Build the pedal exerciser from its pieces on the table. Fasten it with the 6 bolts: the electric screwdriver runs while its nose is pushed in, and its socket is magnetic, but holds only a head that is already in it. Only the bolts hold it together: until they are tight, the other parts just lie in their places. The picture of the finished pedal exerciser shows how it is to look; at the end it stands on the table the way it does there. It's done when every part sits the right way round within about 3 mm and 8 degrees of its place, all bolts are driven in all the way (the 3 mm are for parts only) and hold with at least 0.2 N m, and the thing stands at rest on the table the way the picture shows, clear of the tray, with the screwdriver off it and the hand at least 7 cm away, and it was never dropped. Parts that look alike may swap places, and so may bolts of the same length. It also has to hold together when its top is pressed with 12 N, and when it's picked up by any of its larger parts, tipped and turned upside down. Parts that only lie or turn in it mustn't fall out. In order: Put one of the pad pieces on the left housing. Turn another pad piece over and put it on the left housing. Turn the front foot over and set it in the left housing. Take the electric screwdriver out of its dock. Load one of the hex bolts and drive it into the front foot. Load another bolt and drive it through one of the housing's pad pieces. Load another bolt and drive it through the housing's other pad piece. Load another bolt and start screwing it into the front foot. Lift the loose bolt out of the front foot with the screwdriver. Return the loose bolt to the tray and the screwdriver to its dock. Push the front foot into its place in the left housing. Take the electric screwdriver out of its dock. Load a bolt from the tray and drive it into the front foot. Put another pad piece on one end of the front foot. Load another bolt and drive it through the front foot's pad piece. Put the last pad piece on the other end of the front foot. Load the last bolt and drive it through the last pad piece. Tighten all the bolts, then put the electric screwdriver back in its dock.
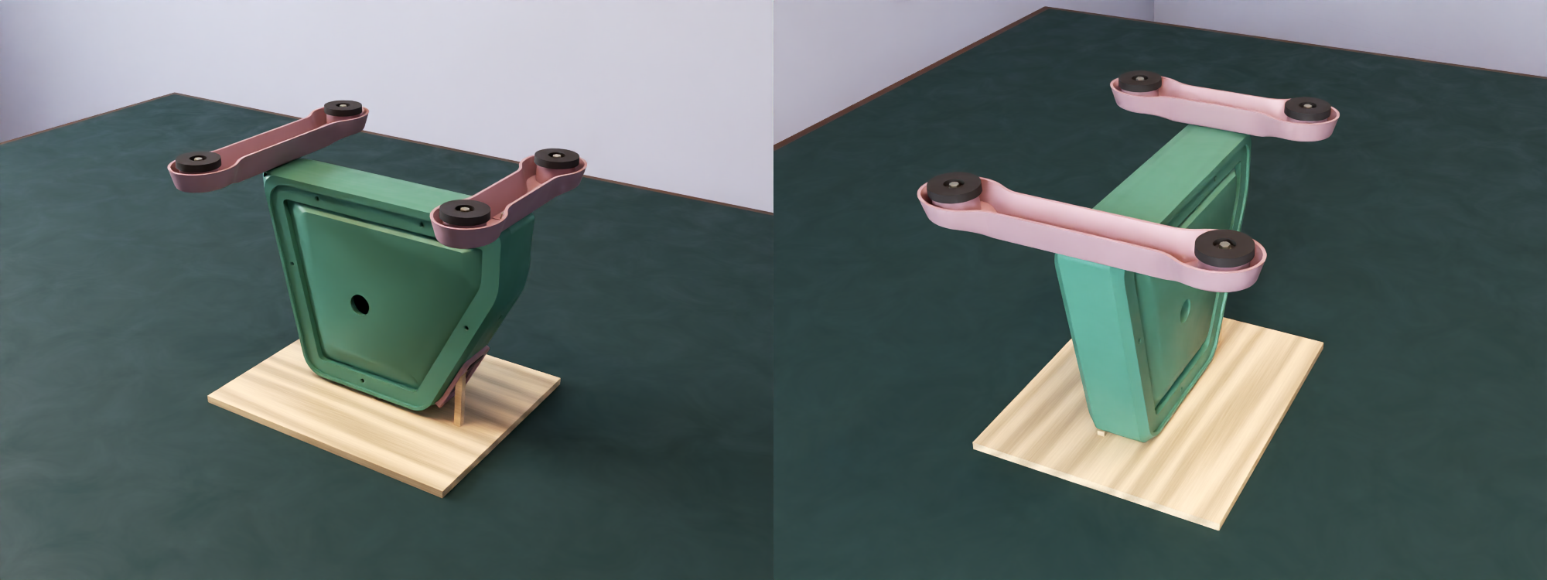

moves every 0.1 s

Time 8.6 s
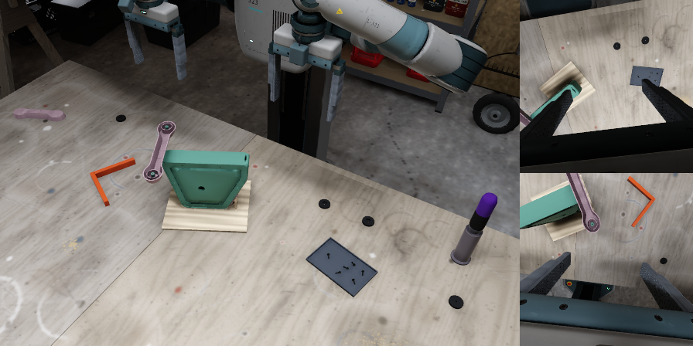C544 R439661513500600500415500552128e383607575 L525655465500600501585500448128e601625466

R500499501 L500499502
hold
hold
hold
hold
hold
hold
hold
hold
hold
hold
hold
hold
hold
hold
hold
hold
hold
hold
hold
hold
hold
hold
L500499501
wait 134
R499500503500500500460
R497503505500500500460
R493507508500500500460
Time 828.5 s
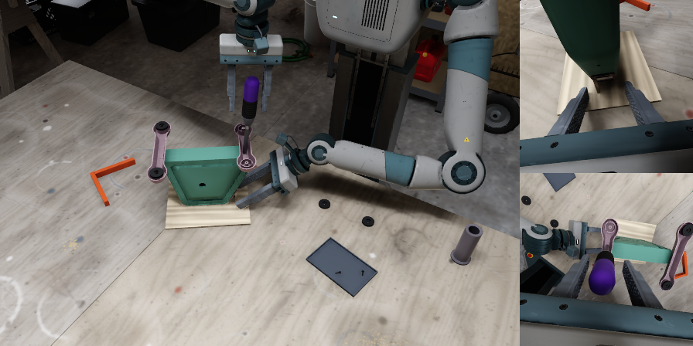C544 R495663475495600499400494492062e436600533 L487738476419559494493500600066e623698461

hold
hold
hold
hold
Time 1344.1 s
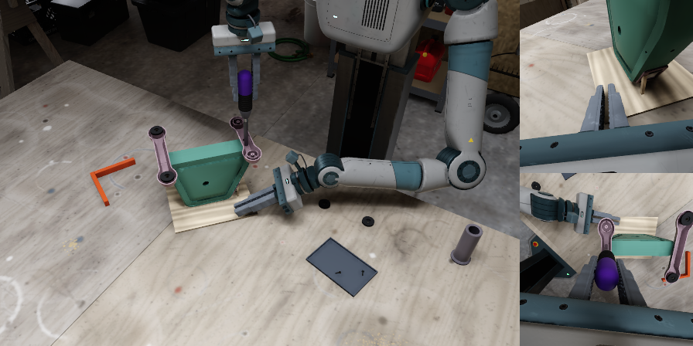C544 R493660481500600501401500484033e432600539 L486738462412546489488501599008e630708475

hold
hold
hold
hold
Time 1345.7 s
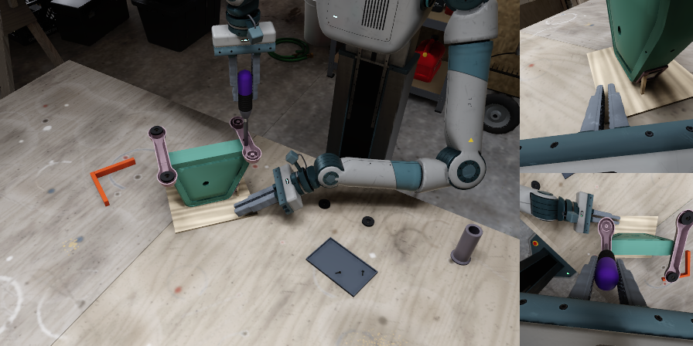C544 R493660482500600502401500484033e432600538 L486738462412546489488501599008e630708475

hold
hold
hold
hold
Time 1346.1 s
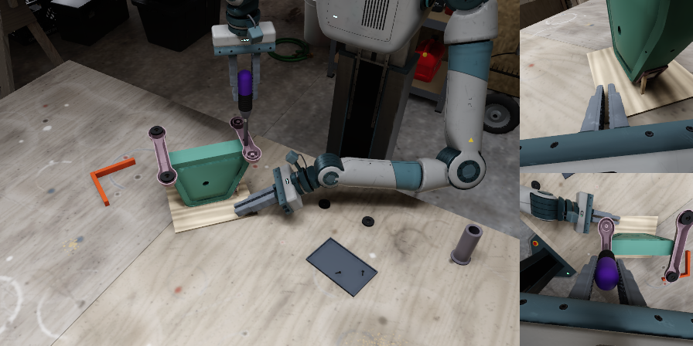C544 R493660482500600502401500484033e432600538 L486738462412546489488501599008e630708475

hold
hold
hold
hold
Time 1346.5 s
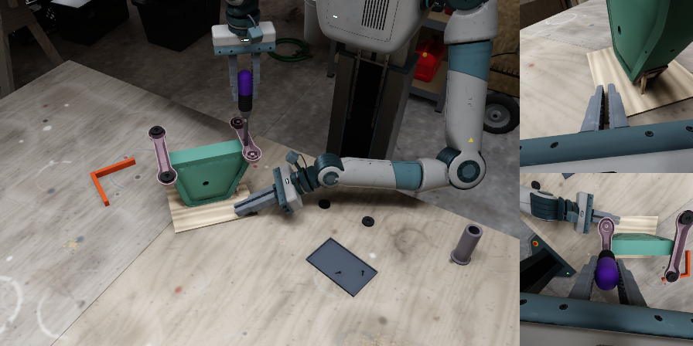C544 R493660482500600502401500484033e432600538 L486738462412546489488501599008e630708475

hold
R498499499500500499500
R497500497503500496500
R495501496504500496500
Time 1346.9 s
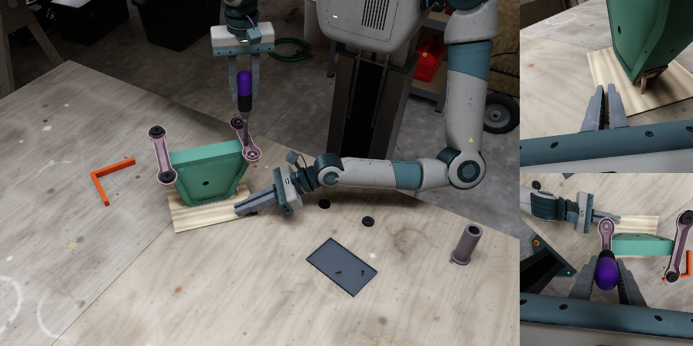C544 R493660481501600503401501484033e432600538 L486738462412546489488501599008e630708475

R494502495
R495503496e499501500
R497506497
R497509498
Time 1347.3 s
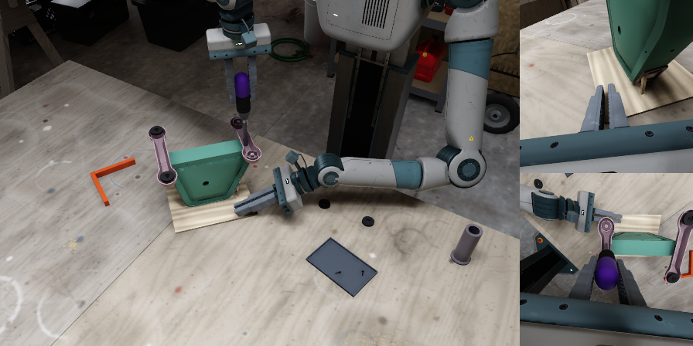C544 R492660480503600506401504484033e432601538 L486738462412546489488501599008e630707475

R498512499
R498511500
hold
hold
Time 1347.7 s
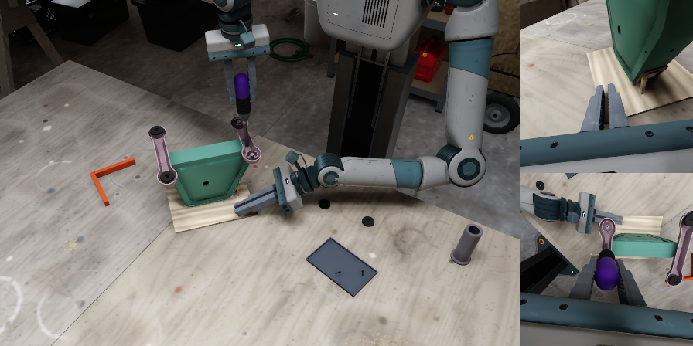C544 R492661481505600505402506483033e431602539 L486738463412546489488501599008e630706475

hold
R498509497
R498508496
R498505498501501502500
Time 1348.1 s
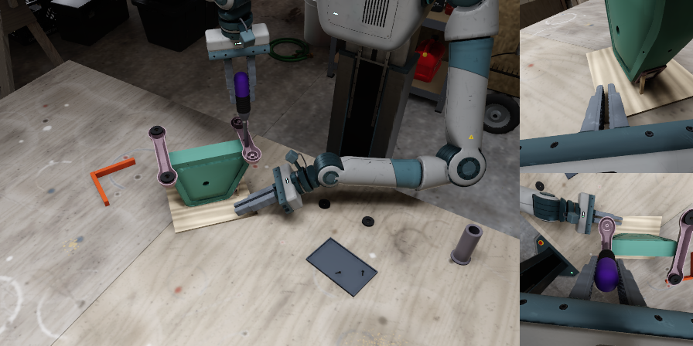C544 R492661481505600504401505484033e431602539 L486738463412546489488501599008e630706475

R500501500499500503500
R501498502498500504500
R502496502497500505500
R501497502498500504500
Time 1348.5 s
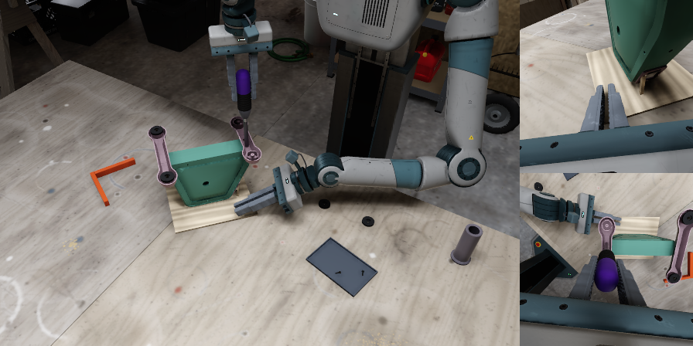C544 R493660482502600500401502484033e431601540 L486738463412546489488501599008e630706475

R501499501
hold
hold
hold
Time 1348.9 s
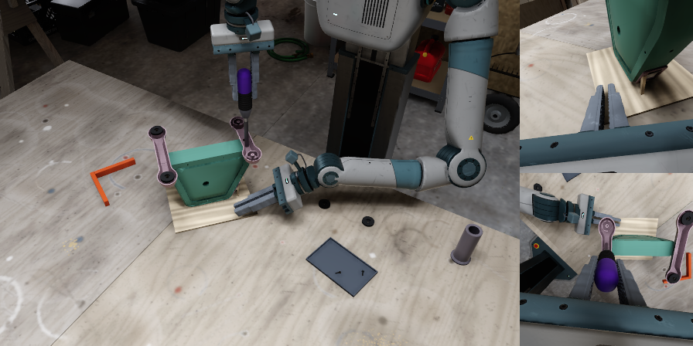C544 R493660482501600499401501484033e431600540 L486738463412546489488501599008e630706475

R499500499
R499499499
R499499499
hold
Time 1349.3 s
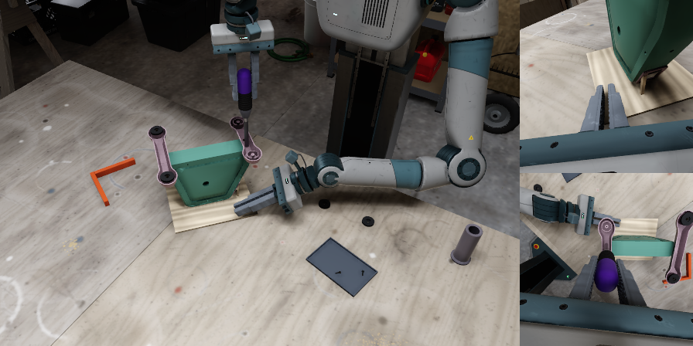C544 R493660482502600498401501484033e430600541 L486738463412546489488501599008e630706475

hold
hold
hold
hold
